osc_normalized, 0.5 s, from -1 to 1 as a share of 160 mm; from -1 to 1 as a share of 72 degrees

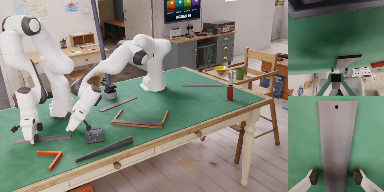R 315 -603 15, 4 -2 -100, -92 38 -4, 66. L 366 -423 40, -19 -62 -76, 92 -38 9, 0. Camera 1823 -744 797, -81 45 -38, 51 86 -5

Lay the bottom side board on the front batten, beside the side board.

[0.019, -0.006, -0.001, 0.000, 0.000, -0.014, -0.43, 0.026, -0.008, -0.038, 0.000, 0.000, -0.007, 0.91]
